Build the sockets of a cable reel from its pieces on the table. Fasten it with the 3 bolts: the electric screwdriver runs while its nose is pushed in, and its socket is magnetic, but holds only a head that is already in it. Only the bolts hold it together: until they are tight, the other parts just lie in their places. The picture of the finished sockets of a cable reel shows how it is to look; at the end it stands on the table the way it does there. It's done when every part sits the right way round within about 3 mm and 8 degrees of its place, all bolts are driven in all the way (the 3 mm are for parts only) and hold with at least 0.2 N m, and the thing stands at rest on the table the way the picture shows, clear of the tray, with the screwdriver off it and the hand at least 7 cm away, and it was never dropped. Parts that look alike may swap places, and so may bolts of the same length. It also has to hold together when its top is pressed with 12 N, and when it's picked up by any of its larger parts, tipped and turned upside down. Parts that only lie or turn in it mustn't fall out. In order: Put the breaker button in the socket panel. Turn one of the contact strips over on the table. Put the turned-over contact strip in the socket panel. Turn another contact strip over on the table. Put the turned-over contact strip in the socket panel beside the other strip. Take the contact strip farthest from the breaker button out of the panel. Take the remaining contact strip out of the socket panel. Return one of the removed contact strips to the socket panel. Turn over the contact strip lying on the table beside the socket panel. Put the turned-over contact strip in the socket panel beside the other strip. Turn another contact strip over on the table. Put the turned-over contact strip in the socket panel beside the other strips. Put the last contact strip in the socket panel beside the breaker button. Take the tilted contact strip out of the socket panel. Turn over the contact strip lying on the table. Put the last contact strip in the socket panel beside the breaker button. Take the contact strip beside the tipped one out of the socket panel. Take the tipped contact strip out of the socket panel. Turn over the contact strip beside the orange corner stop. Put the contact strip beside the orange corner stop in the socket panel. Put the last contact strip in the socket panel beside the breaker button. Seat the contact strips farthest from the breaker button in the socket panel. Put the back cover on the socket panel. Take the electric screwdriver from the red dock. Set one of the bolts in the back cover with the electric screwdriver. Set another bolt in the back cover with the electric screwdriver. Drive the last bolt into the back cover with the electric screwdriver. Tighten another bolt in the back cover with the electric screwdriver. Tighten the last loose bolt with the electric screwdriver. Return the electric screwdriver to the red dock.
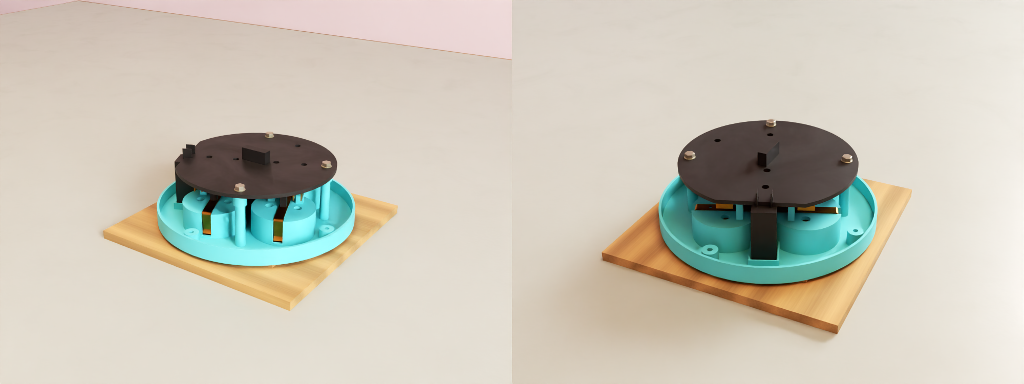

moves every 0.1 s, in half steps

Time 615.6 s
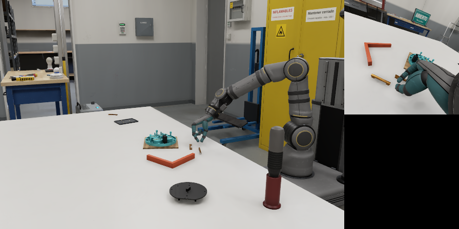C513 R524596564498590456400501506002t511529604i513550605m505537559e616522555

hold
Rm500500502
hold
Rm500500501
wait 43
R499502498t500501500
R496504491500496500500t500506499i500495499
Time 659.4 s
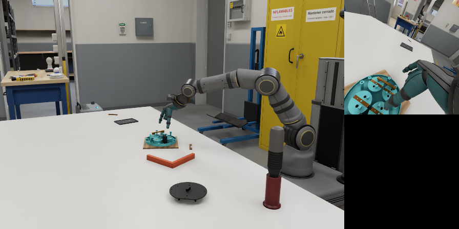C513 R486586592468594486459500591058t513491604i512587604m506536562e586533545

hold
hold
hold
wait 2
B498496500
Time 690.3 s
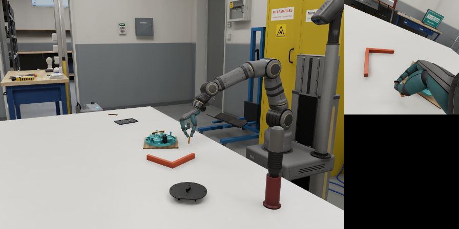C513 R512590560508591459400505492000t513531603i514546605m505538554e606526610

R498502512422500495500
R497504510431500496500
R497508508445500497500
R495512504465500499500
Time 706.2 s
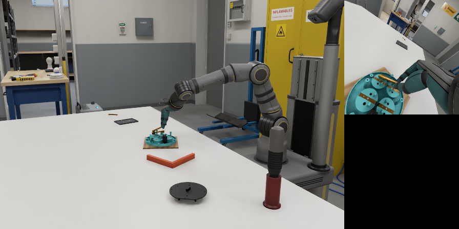C513 R486587588477597498470494595000t513532605i514545606m505538554e583527574

R500500500
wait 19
Rt501508497
hold
hold
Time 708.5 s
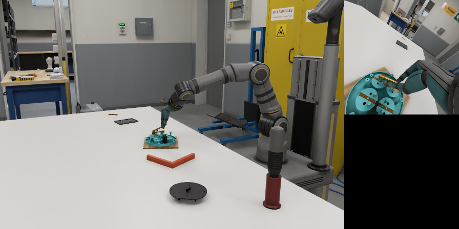C513 R486587588477597498470494595000t514532604i514545606m505538554e583527574

hold
hold
Rt500507498
hold
hold
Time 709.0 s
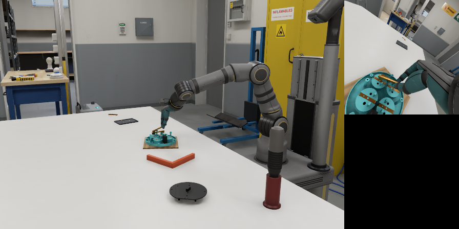C513 R486587588477597498470494595000t513532604i514545606m505538554e583527574

hold
hold
R502504499499498503500
R504512498495496509500
R507518497494494511500
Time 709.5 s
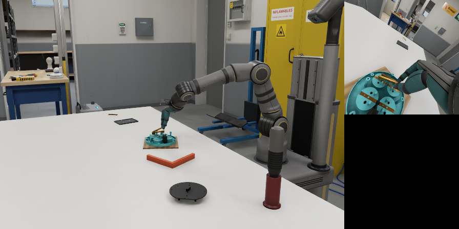C513 R486588587474597497469495595000t513532604i514545606m505538554e584527575

R508520499493492509500
R506518500
R503514501498496496500
R498510501501500493500
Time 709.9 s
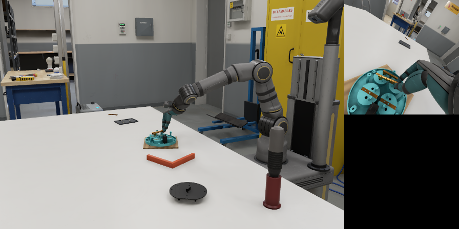C513 R487591587472596494466496594000t513532604i514545606m505538554e586526576

hold
hold
Rt501507498
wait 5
R500500500
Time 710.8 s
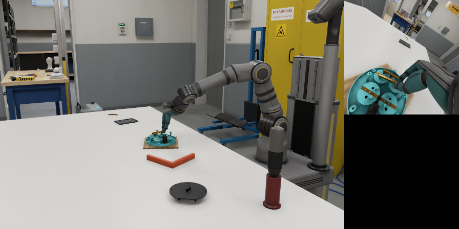C513 R487591587474597495466496594000t513532604i514545606m505538554e585527575

hold
hold
hold
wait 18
R500500500505498507500
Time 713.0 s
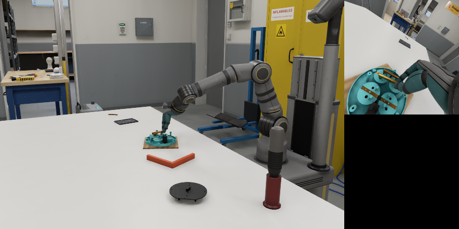C513 R487591587474597495466496594000t513532604i514545606m505538554e585527575

R503500501513496516500
R504500498522492523500
R505502496531486522500
R502502495535484516500i501494498
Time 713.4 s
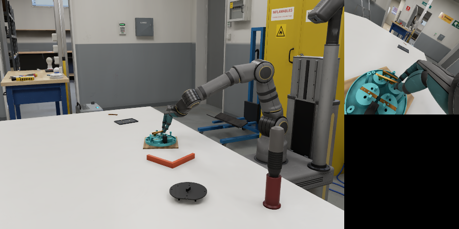C513 R487591587464593503463483591000t513532604i514545606m505538554e588526575

R501502493536486509500
R500502494531490502500
R498502496522494495500
R497500499512500493500
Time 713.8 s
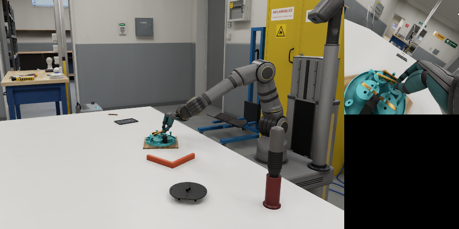C513 R487592587461590518458465584000t513532604i514545606m505538554e588526573

R497500499506506493500
R497502499503512497500
R499502498503516497500
R499502498504516498500
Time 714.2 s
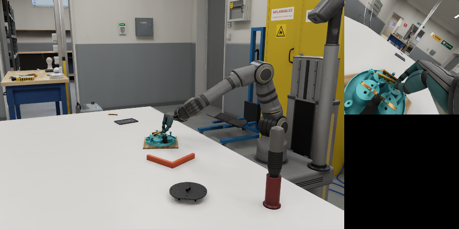C513 R487592587464591522462464585000t513532604i514545606m505538554e585527571

R499502498503516497500
R500502500501516497500
R500500500496514495500
R499500503491512493500
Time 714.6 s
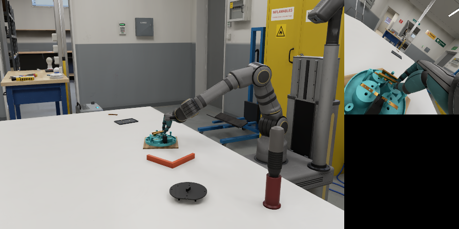C513 R487592586468591526469464588000t513532604i514545606m505538554e583529569

R497498503483510490500
R496500506476510488500
R496500506472510485500
R496500506472510485500
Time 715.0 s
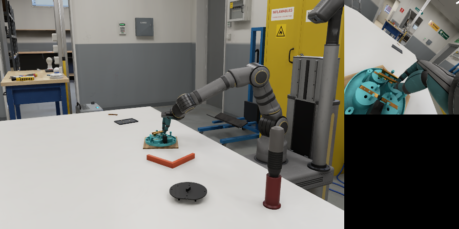C513 R487592587476596517472477593000t513532604i514545606m505538554e581529570

R495498504474508485500t502507498
R495498504479508485500
R497498503481506484500
R497498503479506485500
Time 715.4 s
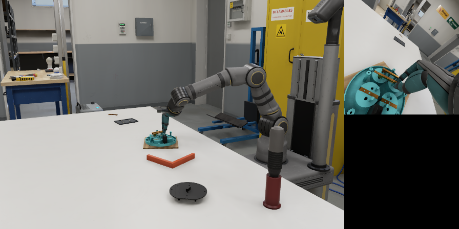C513 R487592587485599505476491597000t513532604i514545606m505538554e578530572

R497500503477506486500
R497500503487500490500
R501500502507488497500
R504500498526480505500
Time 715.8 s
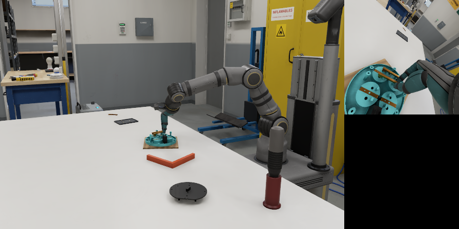C513 R487592587491600498475500597000t513532604i514545606m505538554e576531573

R505500496534478510500
R501500497522488506500
R498500501499500498500
R495500504478510489500
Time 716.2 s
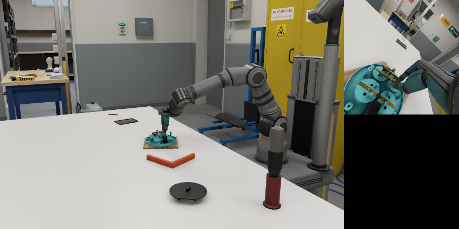C513 R487592587488599510468487594000t514532604i514546606m505538554e579530571

R496500506466514486500
R497500503478508489500
R499498498501498497500
R502498495522488506500t501507497
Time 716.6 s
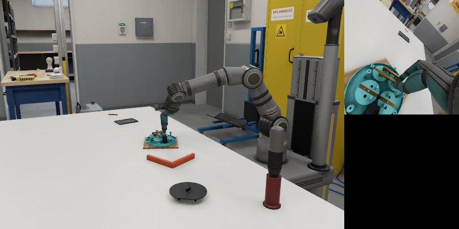C513 R487592587494600498472500596000t514532604i514546606m505538554e576531573

R501500493535484512500
R500500496523488508500
R499502498499500498500t501507498
R497500503477508490500
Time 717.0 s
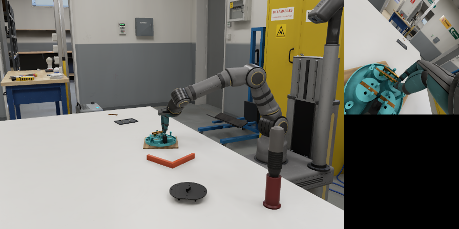C513 R487592587490599510466487593000t514533604i514546606m505538554e578530571

R497502508465514488500
R498500505476508495500i501493498
R501500502500498504500
R501500497513492510500
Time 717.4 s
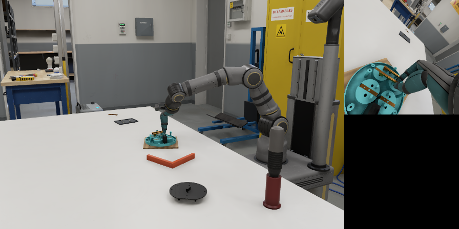C513 R487593587494600497471501596000t513532604i514546606m505538554e576531573

hold
R500500500
hold
R500500500502500499500
